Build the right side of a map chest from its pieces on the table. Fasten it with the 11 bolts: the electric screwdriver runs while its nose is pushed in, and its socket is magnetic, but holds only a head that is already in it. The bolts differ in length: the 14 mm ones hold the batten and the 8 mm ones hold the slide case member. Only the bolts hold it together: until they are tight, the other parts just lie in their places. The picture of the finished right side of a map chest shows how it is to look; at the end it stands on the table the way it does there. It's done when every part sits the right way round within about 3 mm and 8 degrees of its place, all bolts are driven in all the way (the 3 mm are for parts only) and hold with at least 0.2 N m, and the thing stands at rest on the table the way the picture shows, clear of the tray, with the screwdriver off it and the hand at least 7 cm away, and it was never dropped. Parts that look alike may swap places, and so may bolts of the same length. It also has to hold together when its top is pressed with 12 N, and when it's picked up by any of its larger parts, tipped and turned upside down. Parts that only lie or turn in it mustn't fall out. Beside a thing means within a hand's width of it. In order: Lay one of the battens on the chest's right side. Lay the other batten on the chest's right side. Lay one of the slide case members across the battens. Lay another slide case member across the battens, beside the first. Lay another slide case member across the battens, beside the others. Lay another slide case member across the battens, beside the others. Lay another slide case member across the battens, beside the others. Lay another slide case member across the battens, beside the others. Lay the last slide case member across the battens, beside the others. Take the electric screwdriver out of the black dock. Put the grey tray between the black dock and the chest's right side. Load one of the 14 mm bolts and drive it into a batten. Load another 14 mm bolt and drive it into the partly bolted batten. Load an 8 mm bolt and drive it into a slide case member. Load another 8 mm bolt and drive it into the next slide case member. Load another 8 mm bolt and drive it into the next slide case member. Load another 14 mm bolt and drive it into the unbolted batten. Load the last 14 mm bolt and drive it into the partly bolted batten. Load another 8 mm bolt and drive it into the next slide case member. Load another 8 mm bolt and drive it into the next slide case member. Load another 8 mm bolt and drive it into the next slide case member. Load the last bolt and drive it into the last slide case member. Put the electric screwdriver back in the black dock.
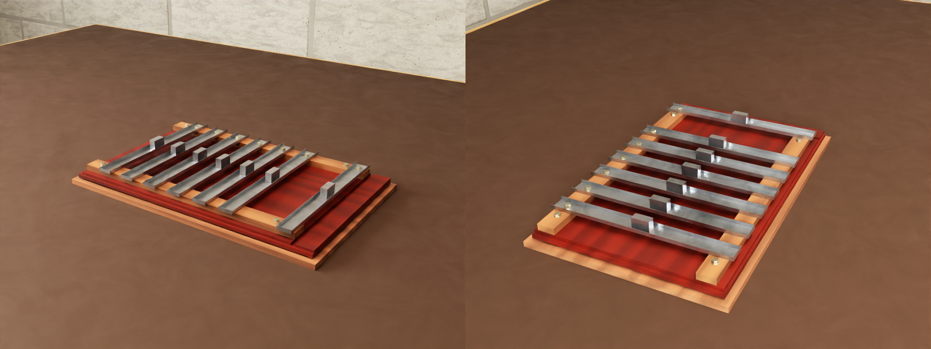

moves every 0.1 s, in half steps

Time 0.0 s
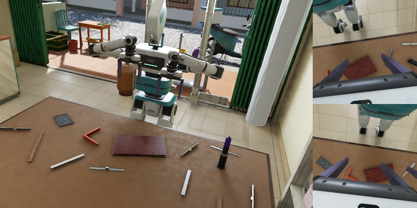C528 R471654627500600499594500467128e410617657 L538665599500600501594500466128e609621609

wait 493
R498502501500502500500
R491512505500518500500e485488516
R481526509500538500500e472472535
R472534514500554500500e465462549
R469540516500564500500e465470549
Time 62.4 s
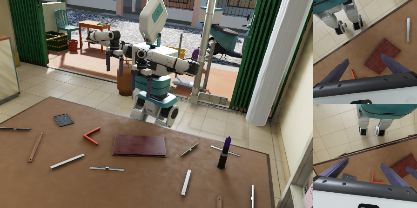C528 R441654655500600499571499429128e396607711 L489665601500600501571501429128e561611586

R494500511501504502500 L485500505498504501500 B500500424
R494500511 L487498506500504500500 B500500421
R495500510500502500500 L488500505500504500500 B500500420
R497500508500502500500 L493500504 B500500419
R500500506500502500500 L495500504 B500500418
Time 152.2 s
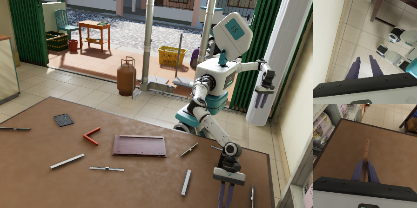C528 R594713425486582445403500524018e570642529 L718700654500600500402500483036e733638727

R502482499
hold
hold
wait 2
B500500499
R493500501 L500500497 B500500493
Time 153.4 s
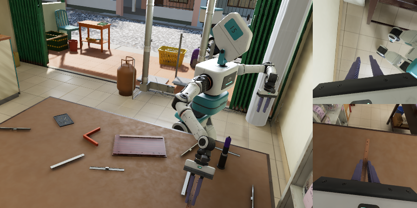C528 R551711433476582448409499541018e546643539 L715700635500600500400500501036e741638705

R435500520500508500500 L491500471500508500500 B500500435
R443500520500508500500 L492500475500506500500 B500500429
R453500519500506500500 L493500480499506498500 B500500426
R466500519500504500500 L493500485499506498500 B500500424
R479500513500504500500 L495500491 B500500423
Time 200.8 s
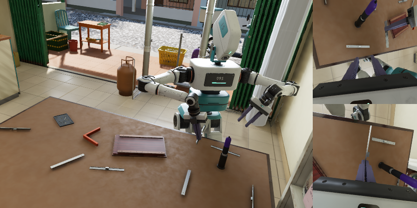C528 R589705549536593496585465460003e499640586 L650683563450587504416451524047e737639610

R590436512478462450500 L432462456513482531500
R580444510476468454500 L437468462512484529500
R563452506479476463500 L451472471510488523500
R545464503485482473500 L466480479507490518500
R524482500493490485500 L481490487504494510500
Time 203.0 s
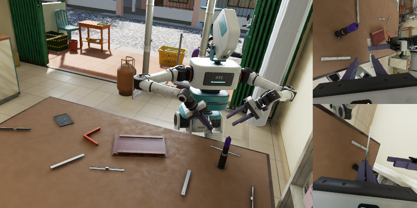C528 R600690552569571488570430489003e490643600 L625675552430571512430429512050e725643595

R477500504500506500500 L477500498500506500500 B500500461
R479500503500506500500 L477500498500506500500 B500500454
R478500506500506500500 L477500501499506498500 B500500448
R480500507500506500500 L477500501499506498500 B500500443
R481500506 L480500501500504500500 B500500438
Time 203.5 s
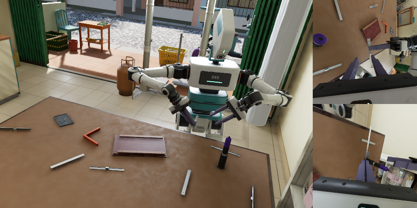C528 R575690558565571472565429473003e479642631 L599675552436571528435430529050e705643572

R484500506503504500500 L483500502500504500500 B500500433
R485500507503504500500 L484500503500504500500 B500500429
R487500509500504500500 L485498505498504501500 B500500426
R488500508 L488498505 B500500423
R491500508500504500500 L488500505500502500500 B500500420
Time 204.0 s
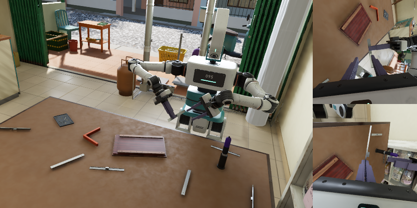C528 R545690576553571454554430454003e476642674 L566675563447571546447430547050e673643551

R492500507 L491500505500502500500 B500500419
R494500505500502500500 L494500505500502500500 B500500418
R497500503 L497500503 B500500417
R497500503 L497500503 B500500417
B500500418
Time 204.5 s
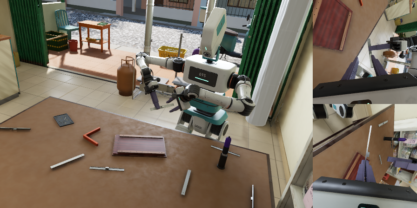C528 R523690600537571440537430440003e489641719 L539675581463571560463430561050e634643539

R502500499 L500500500 B500500419
L502500496 B500500421
R503500495 L503500495 B500500424
R503500492500498500500 L505498493500498500500 B500500427
R504500489500496500500 L506500492500496500500 B500500431
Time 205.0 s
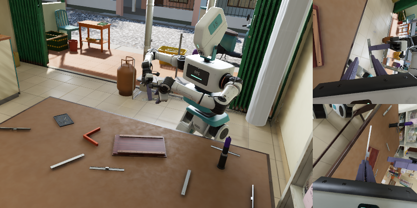C528 R509690632515571431516430431003e511641752 L518675610485571569485430570050e598643538

R504500489500496500500 L506500489 B500500435
R505500488500496500500 L507500486501496502500 B500500440
R504500486500496500500 L507500486501496502500 B500500445
R501500483500496500500 L505500485500496500500 B500500451
R500500482500496500500 L506500482500496500500 B500500457
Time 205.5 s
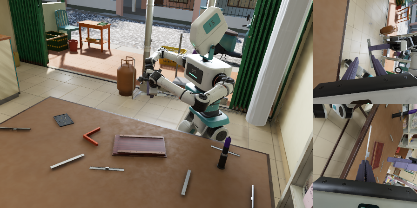C528 R506690653502571429503429429003e530642770 L511675628497571570498430571050e574643542

R501500480500496500500 L506500482500494500500 B500500463
R503498479500494500500 L506500479500494500500 B500500470
R502498477500494500500 L506500479500494500500 B500500477
R500500476500494500500 L507500478500494500500 B500500484
R500500476500494500500 L506500476500494500500 B500500490
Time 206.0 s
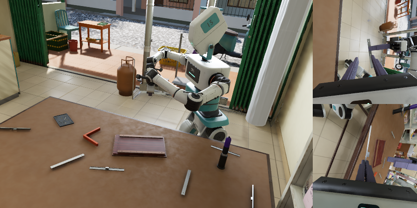C528 R506690659499571429499429429003e537643774 L509675634501571570502430571050e567643542

R502500477500494500500 L506500476500494500500
R501500480500496500500 L506500479500494500500
R501500483500496500500 L505500485
R499500490 L502500490500498500500
hold
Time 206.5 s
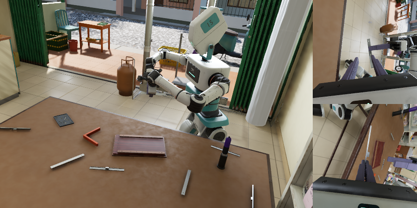C528 R506690654501571430502430429003e533644771 L510675630498571570499430571050e570643539

hold
hold
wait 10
R499500498
R492494478 L500500503
R482490452 L498498504
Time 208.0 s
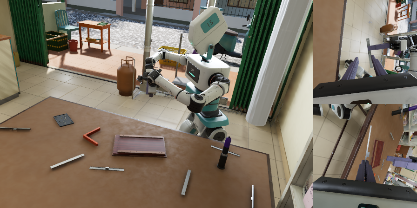C528 R504689651501571429501429429003e532645769 L510674630498571570499430571050e570643539

R480488443 L498498504500502500500
R481490450 L501498504
R488494471
R495498488
hold
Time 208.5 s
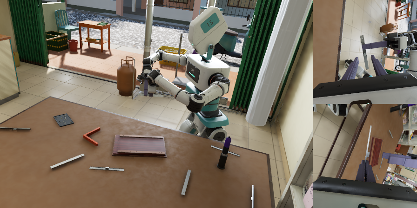C528 R501688642501571429502429429003e524645760 L510674631499571570500430571050e569643539

hold
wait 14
L498502501502500499492
L499508508
L500518518500500500500
L501528528498498501492
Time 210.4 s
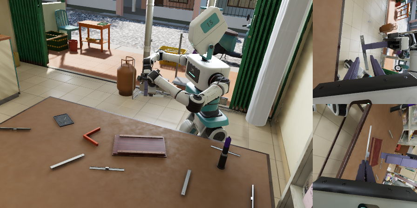C528 R501688642501571429502429429003e524645760 L510676633499571571500429571042e568644540

L499536535
L499534535500498500492
L498528528
L498522523500500500492
L500518518
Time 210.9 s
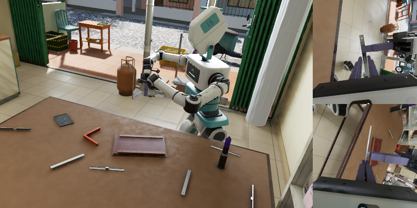C528 R501688642501571429502429429003e524645760 L510684641498571570499430571020e565648543

L501512510500500500495
L501504504
hold
hold
L500500500500500500493
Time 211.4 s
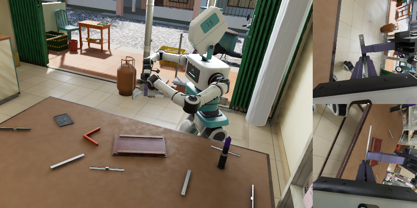C528 R501688642501571429502429429003e524645760 L510686643498571570499430571008e565648544

hold
L500498500500500500497
hold
hold
hold
L500500500
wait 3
R500500500500500500518
hold
hold
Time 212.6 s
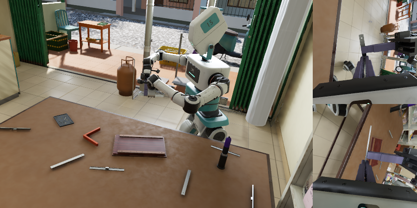C528 R501688642501571429501429429006e524645760 L510686643498571570499430571007e565648544

hold
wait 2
R501498502
R502492509
R502484517
R500478524
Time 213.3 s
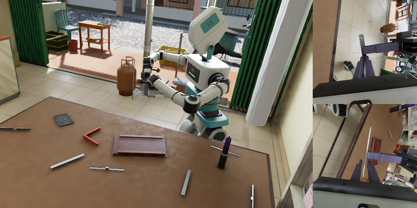C528 R501686644501571429502429429021e525644762 L510686643498571570499430571007e565648544

R498478525
R499486514
hold
hold
R500500500
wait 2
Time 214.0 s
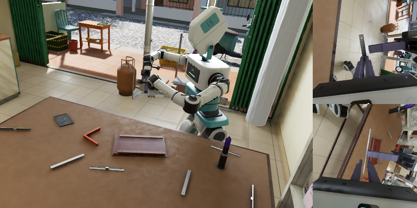C528 R501683648501571429502429429021e527643764 L510686643498571570499430571007e565648544

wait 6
R500498500
R500486516 L499496496
R500468534502502499500 L499490490
R505472546508516488500 L500484482500498500500
R511490549516532473500 L502482472499496498500
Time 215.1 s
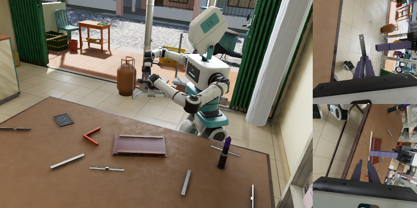C528 R502678655500574432491433427021e530641768 L510683640498571570498430571007e566647543

R514510546521542463500 L492502446491486487500
R514524541524548461500 L482528418481470472500
R516530537527552461500e497480497 L476544402475460466500
R516530537527554464500 L476548399474456464500
R517530535525556468500 L475548398474454467500
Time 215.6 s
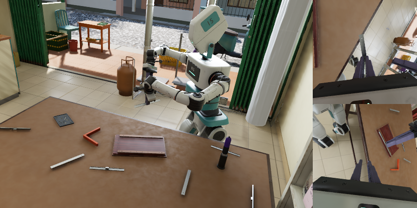C528 R506685666500587451436462433021e531636769 L505692616499584555457450575007e569641540

R519530537526558469500 L476552399474452470500
R516526537526560472500 L476550399472450474500
R516526537526562475500 L477550398472450477500
R516526537524562479500e492486491 L475550398473450478500
R516526537524562482500 L472550400473448481500e489498509
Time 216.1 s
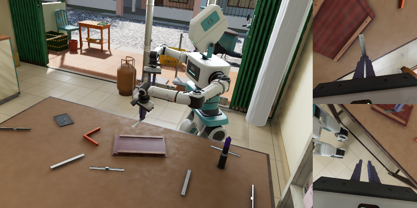C528 R511692676500596472403493476021e529634767 L498706588499595532417482552007e569638540

R517526535525564483500e491490487 L473550399471446485500
R516526537525564486500 L476548396471446485500e488504510
R515520535525564492500 L477542398472448490500
R515520535523562493500 L477540403473448494500
R512520529520552496500 L482540418478456496500
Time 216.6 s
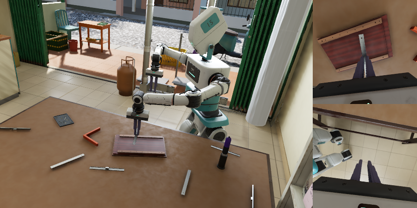C528 R515698686500600495406501535021e527632764 L492718561500600507400500507007e565640543

R510516521516540497500 L483530435482466497500
R506510513510524499500 L490516461489480499500
hold
L499500498498500501500
L500500500
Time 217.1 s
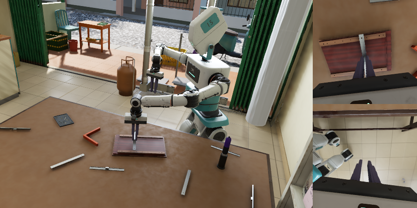C528 R516700688500600501412499548021e525632762 L490721554500600501400500494007e563641545

hold
hold
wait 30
L496504501
L483514502
L476522503
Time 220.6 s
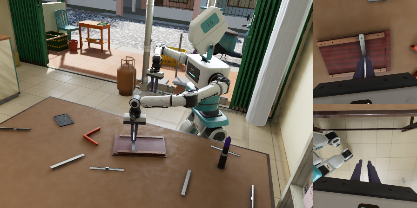C528 R516700688500600501412499548021e525632762 L488723554500600501400501495007e562642547

R500500500 L479526500
L486524499498502501500
L494518500
L497510500
hold
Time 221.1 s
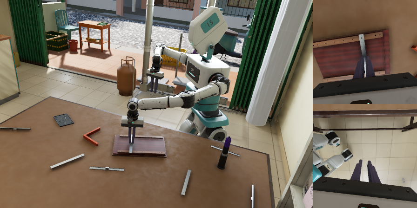C528 R516700688500600501412499548021e525632762 L485728554500600500400500496007e558645551

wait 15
L502500499
L500500497500498500500
L500500497
L502502499
L500504500
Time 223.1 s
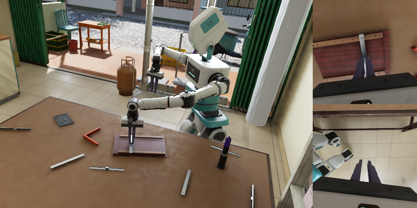C528 R516700688500600501412499548021e525632762 L485728554500600500400500495007e559645550

hold
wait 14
L500504500500500500508
L500502500
hold
hold
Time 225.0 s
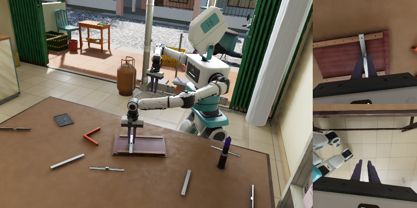C528 R516700688500600501412499548021e525632762 L485728554500600500400500495015e559645551

hold
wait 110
L502494499
L502484499
L503464497
L505444496500500500506
